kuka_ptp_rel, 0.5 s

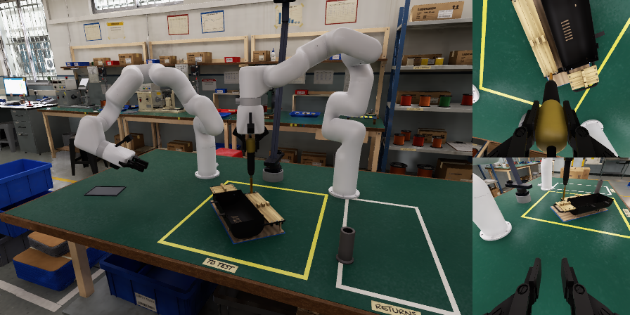R joints -31 31 -16 105 29 108 -166, 367 -482 135, -28 86 -42, 95 31 0, 30. L joints 30 -12 24 126 5 66 -108, 294 -10 245, 0 1 -100, 35 -94 -1, 34. Camera 1280 342 530, -88 -37 -30, -38 92 -2

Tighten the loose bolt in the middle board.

L: GRIP(0.0)
